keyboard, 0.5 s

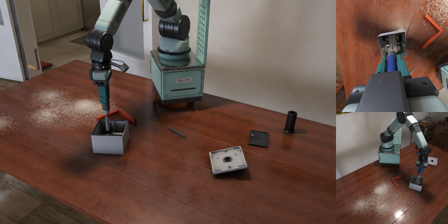R -238 597 1172, 0 100 1, 6 -1 100, 29. Camera 820, 0 49 87, 100 -1 0

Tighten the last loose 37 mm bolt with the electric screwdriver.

> a6 f15 s21 x29
